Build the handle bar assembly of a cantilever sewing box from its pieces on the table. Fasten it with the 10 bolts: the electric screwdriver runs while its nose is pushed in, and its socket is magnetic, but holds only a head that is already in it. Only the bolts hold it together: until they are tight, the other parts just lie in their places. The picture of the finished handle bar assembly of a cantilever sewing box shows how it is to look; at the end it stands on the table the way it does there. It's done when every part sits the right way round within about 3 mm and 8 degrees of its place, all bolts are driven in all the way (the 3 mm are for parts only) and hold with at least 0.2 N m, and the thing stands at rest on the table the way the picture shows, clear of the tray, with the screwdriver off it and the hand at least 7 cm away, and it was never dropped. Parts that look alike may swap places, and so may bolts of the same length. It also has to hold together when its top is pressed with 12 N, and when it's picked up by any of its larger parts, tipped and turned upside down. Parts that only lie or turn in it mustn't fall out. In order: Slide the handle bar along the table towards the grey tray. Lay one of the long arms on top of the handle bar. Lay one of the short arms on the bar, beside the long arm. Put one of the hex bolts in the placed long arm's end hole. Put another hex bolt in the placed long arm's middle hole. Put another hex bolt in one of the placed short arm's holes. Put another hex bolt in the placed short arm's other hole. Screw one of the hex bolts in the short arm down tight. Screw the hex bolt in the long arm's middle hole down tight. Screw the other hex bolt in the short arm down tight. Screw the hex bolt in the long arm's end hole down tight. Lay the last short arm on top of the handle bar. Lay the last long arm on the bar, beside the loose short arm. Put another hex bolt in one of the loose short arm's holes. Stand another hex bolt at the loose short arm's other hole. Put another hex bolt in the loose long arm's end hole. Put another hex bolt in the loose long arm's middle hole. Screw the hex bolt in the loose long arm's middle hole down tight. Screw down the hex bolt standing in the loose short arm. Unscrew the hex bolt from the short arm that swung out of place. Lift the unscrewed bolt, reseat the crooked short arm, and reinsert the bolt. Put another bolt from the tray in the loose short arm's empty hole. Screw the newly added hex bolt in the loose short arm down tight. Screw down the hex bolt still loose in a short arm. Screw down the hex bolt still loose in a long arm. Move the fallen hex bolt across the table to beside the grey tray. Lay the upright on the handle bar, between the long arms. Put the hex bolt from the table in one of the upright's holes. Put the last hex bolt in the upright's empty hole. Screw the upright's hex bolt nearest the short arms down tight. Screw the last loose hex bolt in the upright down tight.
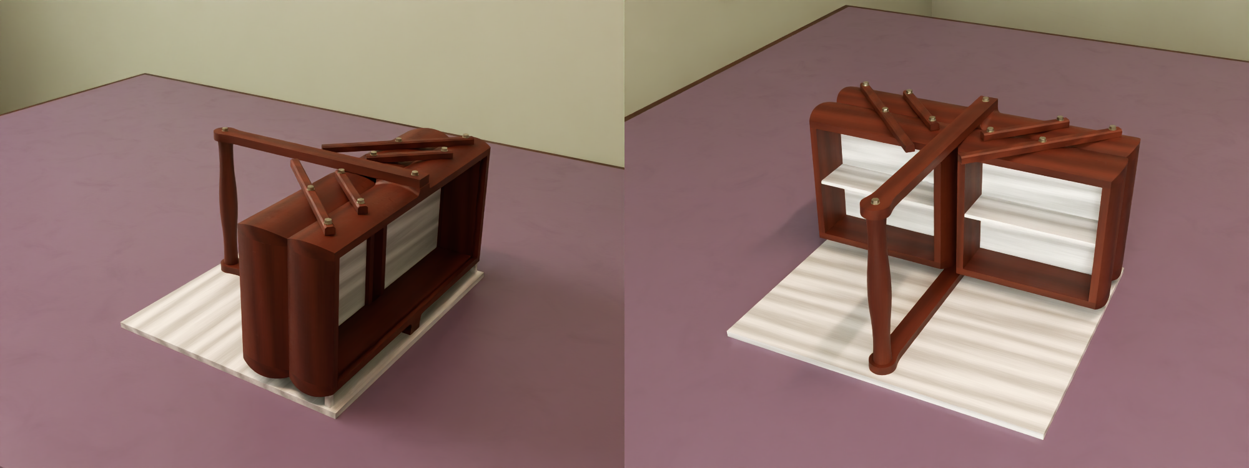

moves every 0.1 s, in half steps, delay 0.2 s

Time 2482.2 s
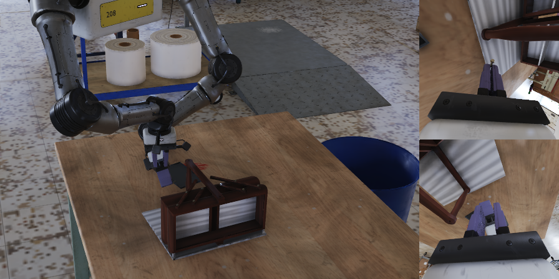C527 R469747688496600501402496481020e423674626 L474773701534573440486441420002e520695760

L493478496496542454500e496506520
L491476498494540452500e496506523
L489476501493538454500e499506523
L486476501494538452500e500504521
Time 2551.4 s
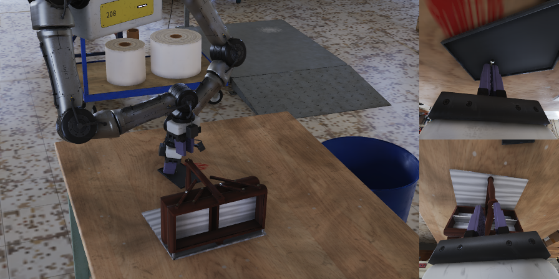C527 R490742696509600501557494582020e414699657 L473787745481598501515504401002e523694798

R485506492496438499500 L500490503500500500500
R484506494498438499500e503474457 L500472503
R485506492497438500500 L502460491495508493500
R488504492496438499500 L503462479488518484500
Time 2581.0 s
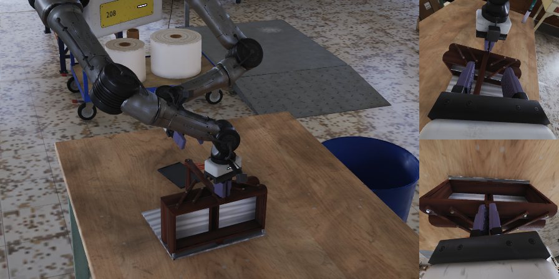C527 R516745643497600498424496435006e448658628 L495722678551537423417500444054e536684763

hold
hold
hold
hold
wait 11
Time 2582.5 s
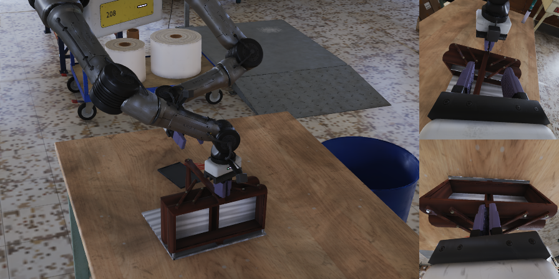C527 R516745643497600498424496435006e448658628 L495722678551537423417500444054e536684763

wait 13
R500502500
R500504500
R500506500
hold
R500504500
R500504500
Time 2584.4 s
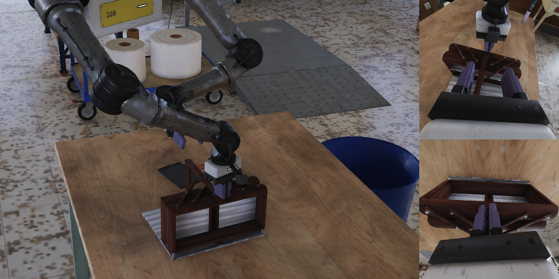C527 R516746643497600498424496435006e448659629 L495722678551537423417500444054e536684763

R499504502
hold
hold
hold
hold
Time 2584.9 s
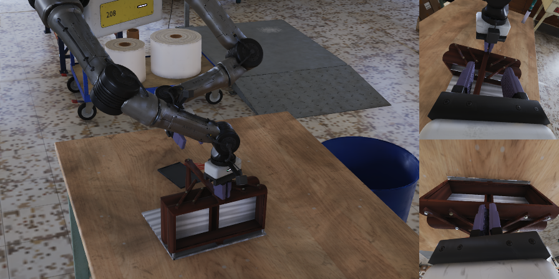C527 R516747643497600498424496435006e448659629 L496722678551537423417500444054e536684763

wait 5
R500504500500484500500
R502504501500462500500e509492502
R503504503500450500500
R502502504500448500500
R499502504500446500500
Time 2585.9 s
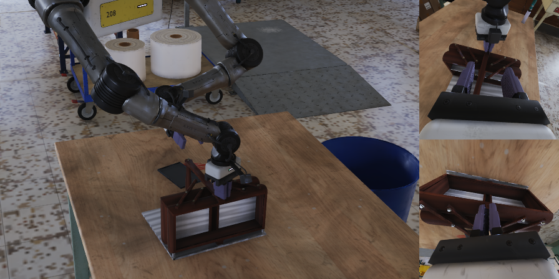C527 R517747643498600497441496420006e449658629 L496722678552537423417500444054e536684763

R497502503500446500500
R497502503500446500500
R496502502499446502500
R497502503499446502500
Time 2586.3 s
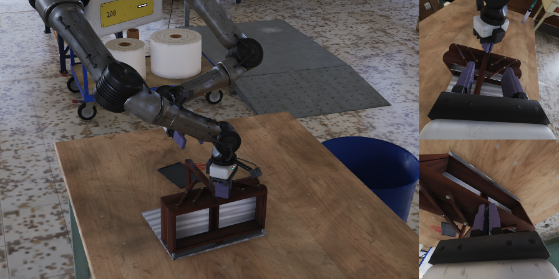C527 R517747643500600497476497403006e449657629 L496722678552537423417500444054e536684763

R497502503500448503500
R497502503502462501500
hold
R497502497500532500500e501498498
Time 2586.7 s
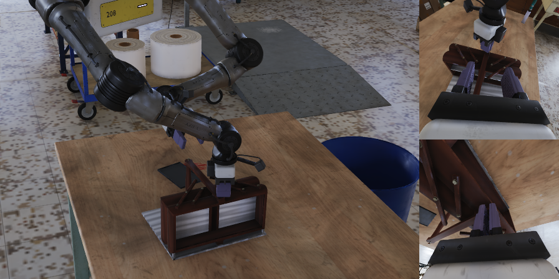C527 R518747643500600497513497401006e450657630 L496722678552537423417500444054e536684763

R497502495499582502500
R495502493499610502500
R492502493500618500500
R491502495500618500500e487510497
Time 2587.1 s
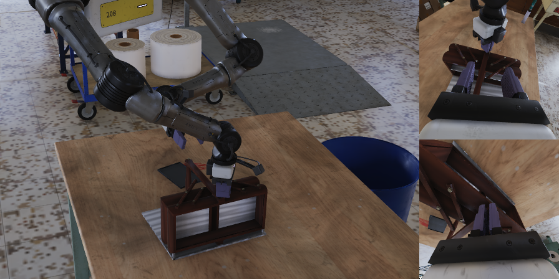C527 R517747643498600497464496407006e449658629 L496722678552537423417500444054e536684763

R491502495502618501500
R493502496500618500500
R493504496500618500500e487512497
R493504499500618500500
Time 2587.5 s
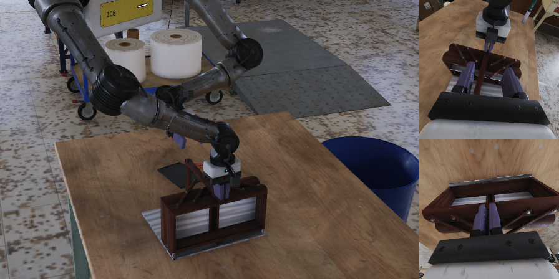C527 R515747643496600500402497480006e446660629 L495722678551537423417500444054e536684763

R494504500500618500500
R492504503500618500500
R492504506500618500500e486516504
R492504506500618500500
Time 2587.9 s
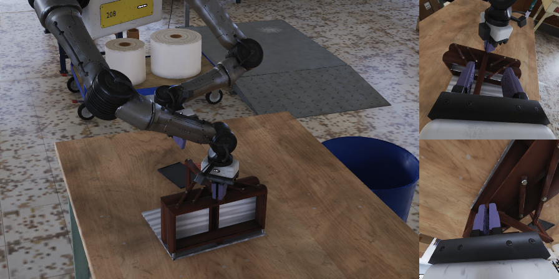C527 R515747645498600503416496554006e443664628 L495722678551537423417500444054e536685763

R496504507500618500500
R498504509500618500500
R498504509502618501500e492520512
R501502508502618501500
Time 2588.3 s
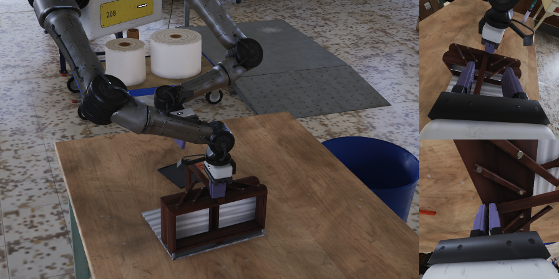C527 R515747646501600504488496599006e440668630 L495722678551538423417500444054e536684763

R503504508500616500500
R506504508500616500500
R506504505500618500500e498522520
R506504505500618500500
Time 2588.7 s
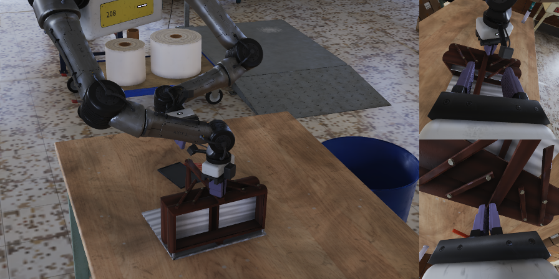C527 R517747646503600502569496573006e439673633 L495722678551537423417500444054e536684763

R507504504500618500500
R509504502500618500500
R508504499500618500500e501522523
R507504498500618500500
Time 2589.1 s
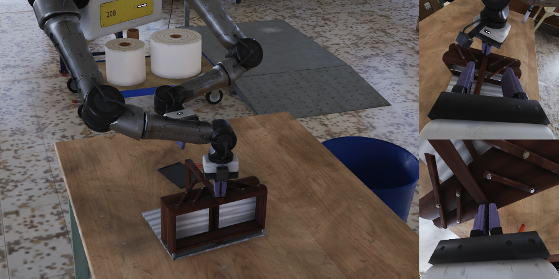C527 R518747645504600499598496482006e438678638 L495722678551538423417500444054e536684763

R507506498500618500500
R505506497500618500500e499520526
R502506494498616499500
R500506494498582499500
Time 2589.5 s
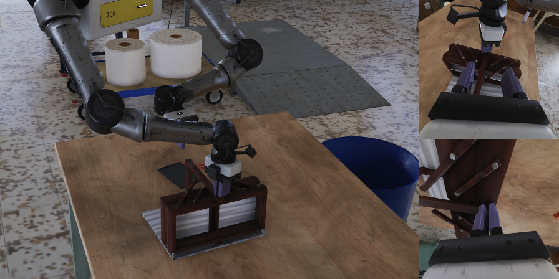C527 R518747644501600497548496413006e438682643 L496722678552537423417500444054e536684763

R498506499500536500500
hold
hold
hold
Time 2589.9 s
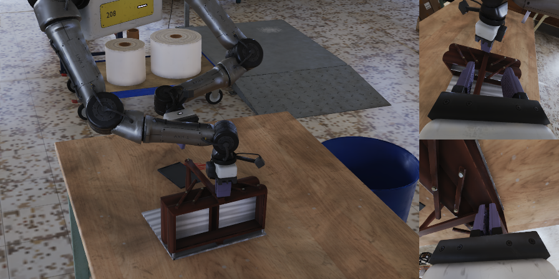C527 R518747643500600496524496403006e438684646 L496722678552537423417500444054e536684763

Re498506509
R499504502
R499502502e498508511
R500500503
R502498501e499508513
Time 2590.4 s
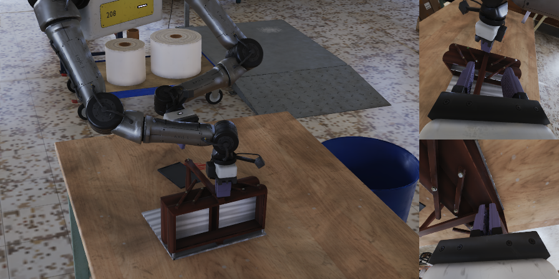C527 R518747643500600496524496403006e438685647 L496722678552537423417500444054e536684763

R503496503
R502496501e499506510
hold
hold
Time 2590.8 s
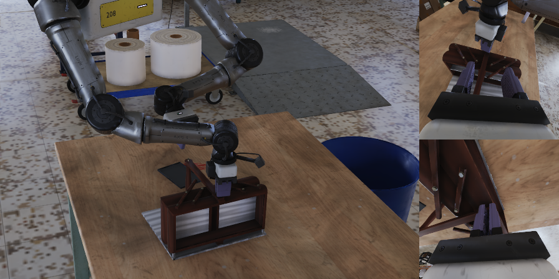C527 R518746643500600496524496403006e438686649 L495722678551537423417500444054e536684763

hold
hold
hold
hold
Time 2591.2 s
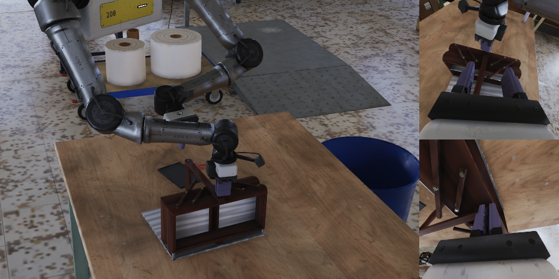C527 R518746643500600496524496403006e438687650 L495722678551537423417500444054e536684763

Re499506510
R499502502
R500504503e499508513
R499506502
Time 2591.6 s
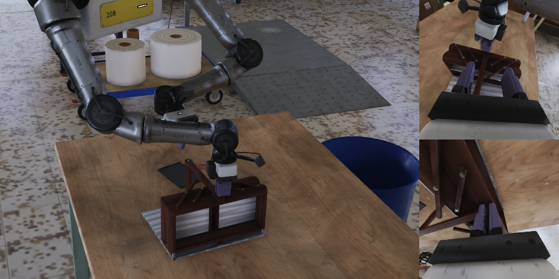C527 R518746643500600496524496403006e438687651 L495722678551537423417500444054e536684763

hold
R498504499
hold
hold
